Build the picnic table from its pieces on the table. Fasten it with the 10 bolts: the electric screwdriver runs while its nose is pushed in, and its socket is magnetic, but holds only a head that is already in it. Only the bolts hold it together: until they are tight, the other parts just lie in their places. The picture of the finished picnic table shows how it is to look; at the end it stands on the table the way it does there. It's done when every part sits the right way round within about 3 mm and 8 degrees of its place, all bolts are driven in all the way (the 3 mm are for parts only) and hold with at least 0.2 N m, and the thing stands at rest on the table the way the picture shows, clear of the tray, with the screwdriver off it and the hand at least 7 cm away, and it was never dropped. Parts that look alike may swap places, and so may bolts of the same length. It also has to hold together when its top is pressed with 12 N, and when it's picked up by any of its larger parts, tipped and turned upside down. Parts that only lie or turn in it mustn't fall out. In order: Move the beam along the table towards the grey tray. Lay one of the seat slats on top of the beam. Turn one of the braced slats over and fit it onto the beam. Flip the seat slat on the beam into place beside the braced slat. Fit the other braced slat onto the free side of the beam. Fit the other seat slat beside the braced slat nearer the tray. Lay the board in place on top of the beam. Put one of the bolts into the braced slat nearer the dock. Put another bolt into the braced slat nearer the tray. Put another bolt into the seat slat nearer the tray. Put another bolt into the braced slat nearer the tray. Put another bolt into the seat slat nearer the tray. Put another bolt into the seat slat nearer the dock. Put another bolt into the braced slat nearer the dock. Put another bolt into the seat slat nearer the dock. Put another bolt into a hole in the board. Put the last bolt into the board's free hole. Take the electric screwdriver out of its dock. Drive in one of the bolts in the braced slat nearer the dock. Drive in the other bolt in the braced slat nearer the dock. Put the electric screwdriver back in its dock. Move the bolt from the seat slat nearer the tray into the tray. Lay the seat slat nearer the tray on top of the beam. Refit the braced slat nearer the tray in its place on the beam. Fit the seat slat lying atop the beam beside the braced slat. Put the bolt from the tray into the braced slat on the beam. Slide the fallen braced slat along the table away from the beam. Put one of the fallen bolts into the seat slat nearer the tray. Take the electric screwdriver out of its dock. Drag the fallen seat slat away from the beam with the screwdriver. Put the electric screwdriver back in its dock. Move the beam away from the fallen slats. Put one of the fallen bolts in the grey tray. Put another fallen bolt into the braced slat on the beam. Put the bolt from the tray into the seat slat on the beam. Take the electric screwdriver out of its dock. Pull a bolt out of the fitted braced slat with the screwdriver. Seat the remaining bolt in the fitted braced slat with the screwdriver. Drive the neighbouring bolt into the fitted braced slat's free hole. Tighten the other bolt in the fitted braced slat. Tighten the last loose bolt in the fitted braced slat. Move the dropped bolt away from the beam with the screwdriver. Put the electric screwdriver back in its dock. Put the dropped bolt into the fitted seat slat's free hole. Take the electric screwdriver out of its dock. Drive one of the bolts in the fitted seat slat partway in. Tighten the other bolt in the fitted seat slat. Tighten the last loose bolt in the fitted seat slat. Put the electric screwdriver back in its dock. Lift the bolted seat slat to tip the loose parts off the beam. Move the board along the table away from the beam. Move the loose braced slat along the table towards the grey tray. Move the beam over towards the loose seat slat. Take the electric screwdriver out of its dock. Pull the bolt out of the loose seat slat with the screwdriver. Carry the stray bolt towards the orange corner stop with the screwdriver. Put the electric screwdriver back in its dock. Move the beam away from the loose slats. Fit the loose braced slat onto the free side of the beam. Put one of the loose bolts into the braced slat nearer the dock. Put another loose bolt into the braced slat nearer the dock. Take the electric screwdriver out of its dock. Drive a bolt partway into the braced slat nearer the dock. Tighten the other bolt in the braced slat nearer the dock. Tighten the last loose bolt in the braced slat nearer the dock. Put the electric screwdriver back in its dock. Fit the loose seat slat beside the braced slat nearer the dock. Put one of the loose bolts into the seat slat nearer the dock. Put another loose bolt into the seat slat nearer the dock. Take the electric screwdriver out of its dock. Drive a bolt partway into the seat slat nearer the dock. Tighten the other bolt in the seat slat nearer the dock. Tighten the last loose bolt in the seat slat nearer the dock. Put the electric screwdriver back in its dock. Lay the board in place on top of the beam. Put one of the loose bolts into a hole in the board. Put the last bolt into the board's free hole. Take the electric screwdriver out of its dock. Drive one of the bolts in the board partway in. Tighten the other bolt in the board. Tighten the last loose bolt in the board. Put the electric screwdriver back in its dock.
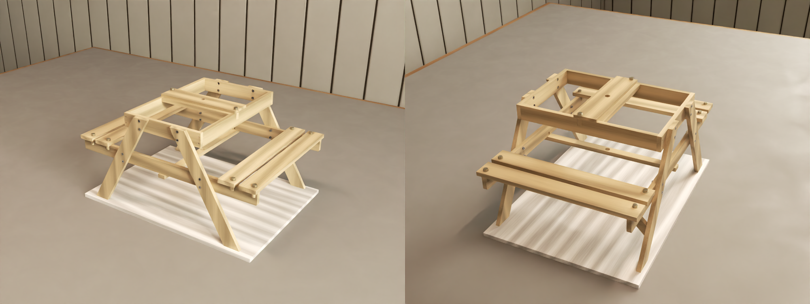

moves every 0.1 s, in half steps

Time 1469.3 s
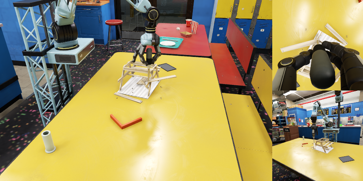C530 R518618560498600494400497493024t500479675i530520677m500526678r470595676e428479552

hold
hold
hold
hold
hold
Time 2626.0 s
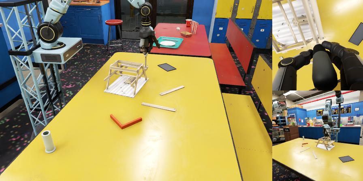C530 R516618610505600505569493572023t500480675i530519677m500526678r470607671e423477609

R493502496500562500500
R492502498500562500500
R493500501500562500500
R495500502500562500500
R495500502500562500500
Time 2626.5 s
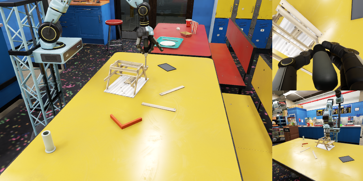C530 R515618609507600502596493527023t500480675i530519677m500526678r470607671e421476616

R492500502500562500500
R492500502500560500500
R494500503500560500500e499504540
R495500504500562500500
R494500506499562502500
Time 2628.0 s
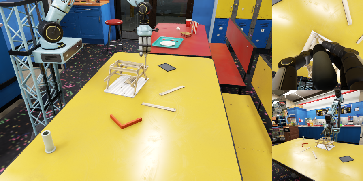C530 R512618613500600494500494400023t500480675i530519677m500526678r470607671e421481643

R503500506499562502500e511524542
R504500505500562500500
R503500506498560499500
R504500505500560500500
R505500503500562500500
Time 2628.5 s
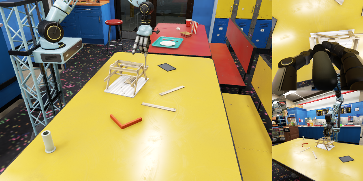C530 R513618615496600495445493417023t500480675i530519677m500526678r470607671e424487653

R505500503500562500500
R505500503500562500500
R505500503500562500500
R507502499500562500500
R505502498499546502500
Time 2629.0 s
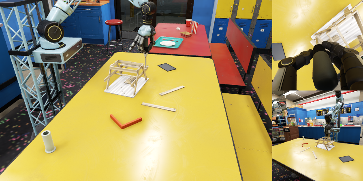C530 R515618615494600498408493461023t500480675i530519677m500526678r470607671e427493659

hold
R500500500500504500500i500479491
hold
R500502500500498500500
hold
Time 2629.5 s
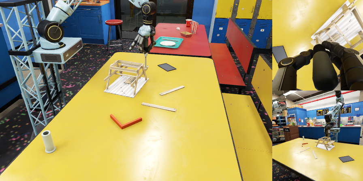C530 R515618615493600498406493465023t500480675i530519677m500526678r470607671e427494660

hold
hold
hold
hold
hold
hold
hold
hold
hold
hold
hold
R498500499
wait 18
Rm500479492
hold
R501498498
hold
hold
hold
hold
hold
hold
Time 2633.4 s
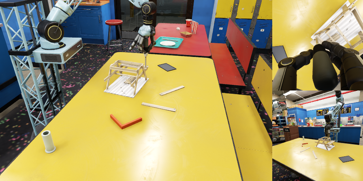C530 R515618615493600498407493465023t500480675i530519677m500526678r470607671e427494660

hold
hold
hold
hold
hold
hold
hold
hold
hold
hold
hold
hold
hold
hold
hold
hold
hold
hold
hold
hold
hold
hold
hold
hold
hold
hold
hold
hold
hold
hold
hold
hold
hold
hold
hold
hold
hold
hold
R500496500
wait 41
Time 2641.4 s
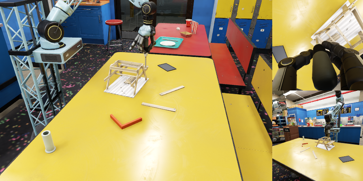C530 R515618615493600498407493465023t500480675i530519677m500526678r470607671e427494660

hold
hold
R498496499
R498494499
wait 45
R498498499
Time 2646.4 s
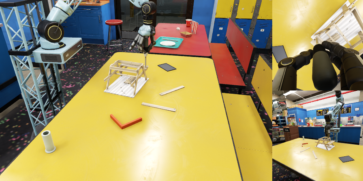C530 R515618615493600498407493465023t500480675i530519677m500526678r470607671e427493660

hold
hold
hold
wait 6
R500500500
R500504500
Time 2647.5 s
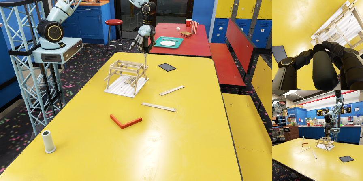C530 R515618615494600498407493465023t500480675i530519677m500526678r470607671e427494660

R500506500
R499510502
hold
Rm500480493
hold
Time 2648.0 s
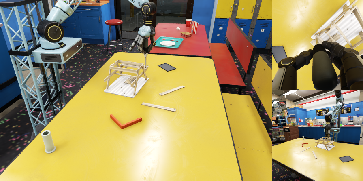C530 R515619615494600498407493465023t500480675i530519677m500526678r470607671e428494660

hold
hold
hold
hold
hold
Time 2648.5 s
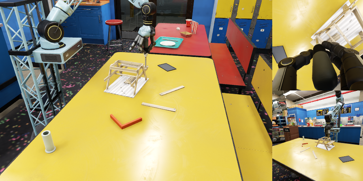C530 R515619615494600498407493465023t500480675i530519677m500526678r470607671e428494660

hold
hold
hold
hold
hold
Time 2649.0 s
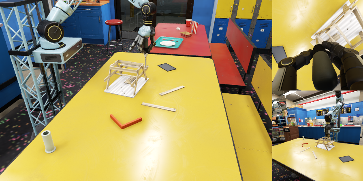C530 R515619615494600498407493465023t500480675i530519677m500526678r470607671e428494660

hold
R498500499
R500498500
R500498500
hold
hold
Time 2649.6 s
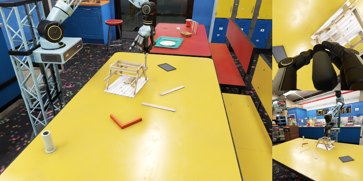C530 R515618615493600498407493465023t500480675i530519677m500526678r470607671e428494660

hold
hold
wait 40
R498502499
R498504499
R500506500
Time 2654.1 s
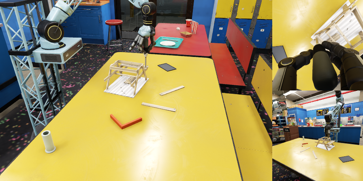C530 R515619615494600498407493465023t500480675i530519677m500526678r470607671e428494660

R500506500
hold
R498506499
hold
R500506500
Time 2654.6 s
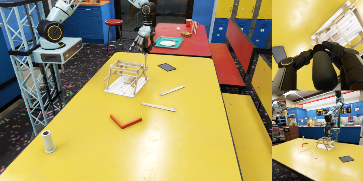C530 R515619615494600498407493465023t500480675i530519677m500526678r470607671e428494660

R500506500
hold
R498506499
R498508499
hold
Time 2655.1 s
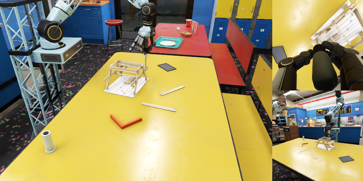C530 R515620615494600498407493465023t500480675i530519677m500526678r470607671e428494660

hold
hold
hold
R498508499
hold
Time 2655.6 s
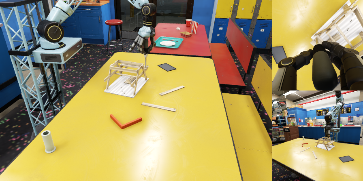C530 R515620615494600498407493465023t500480675i530519677m500526678r470607671e428494660

hold
hold
hold
R500508500
hold
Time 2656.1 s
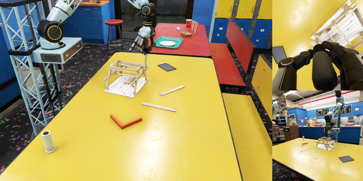C530 R515620615494600498407493465023t500480675i530519677m500526678r470607671e428495660

hold
hold
hold
R498508499
hold
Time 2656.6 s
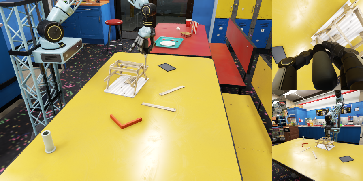C530 R515620615494600498407493465023t500480675i530519677m500526678r470607671e428495660

hold
hold
hold
hold
hold
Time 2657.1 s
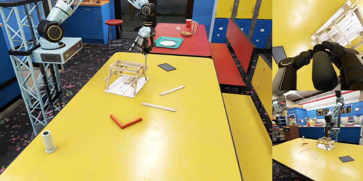C530 R515620615494600498407493465023t500480675i530519677m500526678r470607671e428495660

Re501470444
hold
hold
hold
hold
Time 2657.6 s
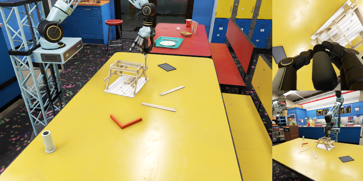C530 R515620616494600498407493465023t500480675i530519677m500526678r470607671e428490653

hold
hold
hold
hold
hold
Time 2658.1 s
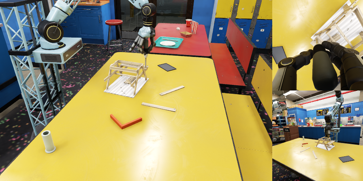C530 R515620615494600498407493465023t500480675i530519677m500526678r470607671e428491653

hold
hold
hold
hold
hold
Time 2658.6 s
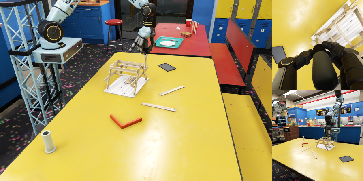C530 R515620615494600498407493465023t500480675i530519677m500526678r470607671e428490653

hold
hold
hold
hold
hold
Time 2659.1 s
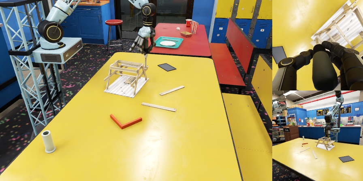C530 R515620615494600498407493465023t500480675i530519677m500526678r470607671e428490653

hold
hold
hold
hold
hold
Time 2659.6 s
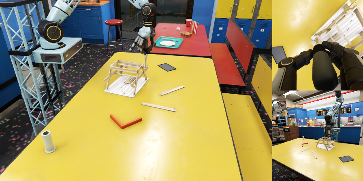C530 R515620615494600498407493465023t500480675i530519677m500526678r470607671e428490653

hold
hold
hold
hold
hold
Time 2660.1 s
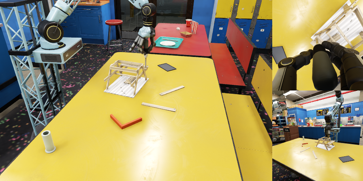C530 R515620615494600498407493465023t500480675i530519677m500526678r470607671e428490653

hold
hold
hold
hold
hold
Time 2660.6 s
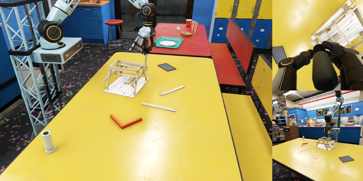C530 R515620615494600498407493465023t500480675i530519677m500526678r470607671e428490653

hold
hold
hold
hold
hold
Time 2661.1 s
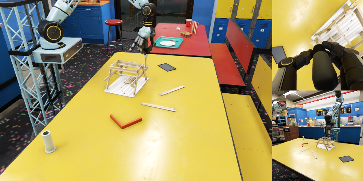C530 R515620615494600498407493465023t500480675i530519677m500526678r470607671e428490653

hold
hold
hold
hold
R498506499
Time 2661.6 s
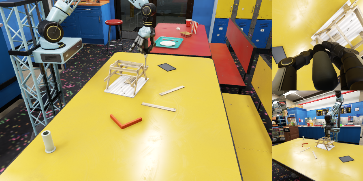C530 R515620615494600498407493465023t500480675i530519677m500526678r470607671e428490653

R497502501
R496498503496500500500
R492502516486500497500
R488508530475500491500
R484510539470500488500e455508571
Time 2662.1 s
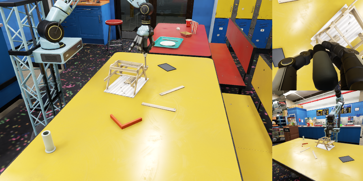C530 R514620619498599486406493465023t500480675i530519677m500526678r470607671e423491660

R482514542467502489500
R484518539467502489500
R483520541467500489500
R489512526475500491500
R495500509
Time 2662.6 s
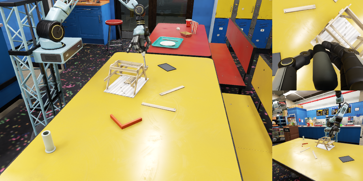C530 R510623628507592461406494468023t500480675i530519677m500526678r470607671e411498683

R502488492502500501500
R504478488507500504500
R502480492505500503500
R501490498504500502500
R500496500
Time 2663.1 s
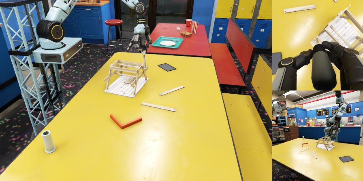C530 R511620626506594465406493467023t500480675i530519677m500526678r470607671e412496679

hold
hold
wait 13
R497496501500496500500
R493492501499490502500
R482488500500478504500
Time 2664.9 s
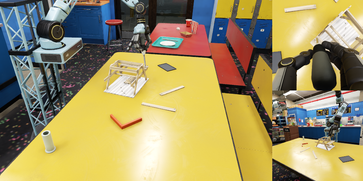C530 R510619626506594465407493464023t500480675i530519677m500526678r470607671e411495679

R473486499501466507500
R464486499502452510500
R456490501502440513500
R453492500501436514500
R454492498501436514500
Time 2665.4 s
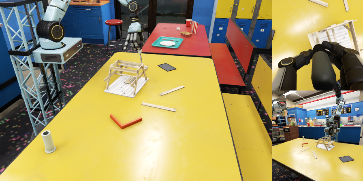C530 R501617626512595471435486426023t500480675i530519677m500526678r470607671e402481665

R455492499502436513500
R454492498502436513500t500524489
R452490497501436514500
R453490500501436514500
R454492501501436514500
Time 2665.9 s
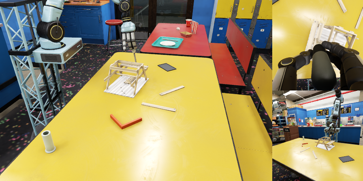C530 R488616626515597481492482402023t500480675i530519677m500526678r470607671e394468645

R454492501501436514500
R456492501504438514500
R455494499504438514500
R455494499501436514500
R456492501501436514500
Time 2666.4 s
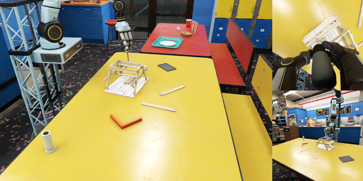C530 R476614626512599491551486415023t500480675i530519677m500526678r470607671e388463629

R459494501502440513500
R465498497502446513500
R473506499502458510500
R481514501501472507500
R488514501
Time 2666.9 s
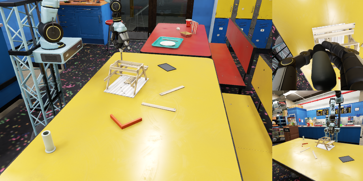C530 R467616627505600496584494446023t500480675i530519677m500526678r470607671e386461623

R496510500502496501500
R500504500
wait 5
Ri500480492
hold
hold
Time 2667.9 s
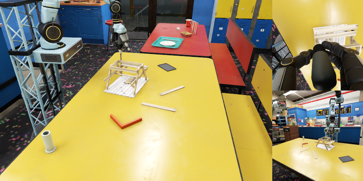C530 R467617627504600496585495447023t500480675i530519677m500526678r470607671e387462624

hold
hold
hold
hold
hold
hold
hold
hold
hold
hold
hold
hold
hold
hold
hold
hold
R498498499
hold
R498498499
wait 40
R498498499
R498500499
hold
R500500500
R500500500
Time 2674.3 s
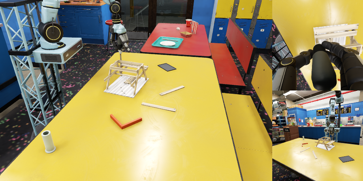C530 R466618627504600496585495447023t500480675i530519677m500526678r470607671e388462624

R500500500500508500500
R499498502500524500500
R498498504500534500500
R498498504500536500500
R498498504500536500500
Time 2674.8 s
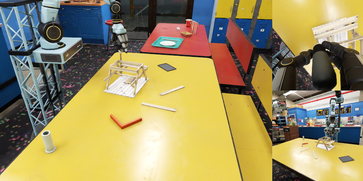C530 R466618627503600496571495430023t500480675i530519677m500526678r470607671e388462625

R498498504500536500500
R497498505500536500500
R498498504500536500500
hold
R499498497498490499500
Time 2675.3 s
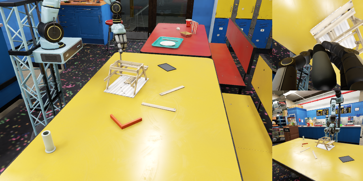C530 R466618628502600495548495412023t500480675i530519677m500526678r470607671e388462628

R500500496498470499500
R500500496500464500500
R502498496500462500500
R502498496500462500500
R502498496500464500500
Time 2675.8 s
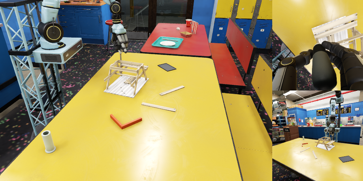C530 R466618627504600495573494432023t500480675i530519677m500526678r470607671e388462625

R502498496500464500500
R502496496500464500500
R502496496500464500500
R502496496500464500500
R502498496500464500500
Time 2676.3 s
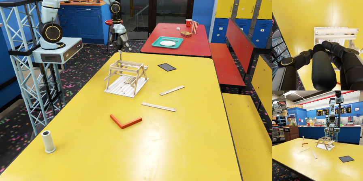C530 R467618626505600497592494461023t500480675i530519677m500526678r470607671e388462623

R502498496501464498500
R504498497501464498500
R504498497500464500500
R504500497500464500500
hold
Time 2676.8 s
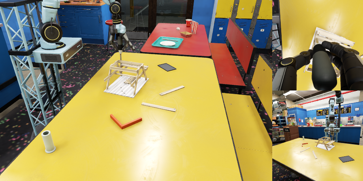C530 R468618626506600499600494494023t500480675i530519677m500526678r470607671e388461620

R498498499500510500500
R496498503500530500500
R496498503500538500500
R497498501500538500500
R498498504500536500500
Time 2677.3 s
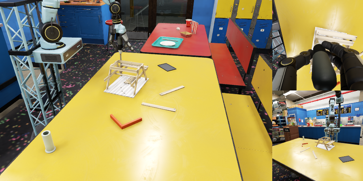C530 R467618626506600497596494472023t500480675i530519677m500526678r470607671e388461621

R498498504500536500500
R496498503500536500500
R497498501500528500500
hold
hold
